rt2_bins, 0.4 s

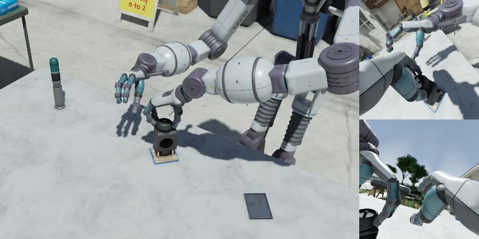R 757 -163 212, 61 58 -54, 59 13 80, 84, tips 21 6 153, 34 110 155, 9 110 154. L 672 -61 158, -5 -6 -100, -55 84 -2, 54, tips 22 -19 154, 34 -93 155, 9 -95 154. Base. Camera 1482 913 1112, -54 -59 -60, -76 64 5

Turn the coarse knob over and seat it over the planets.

0 128 128 128 128 128 128 75 128 128 128 128 128 128 128 128 128 128 128 128 128 128 128 171 128 127 128 128 129 128 128 129 128 128 128 128
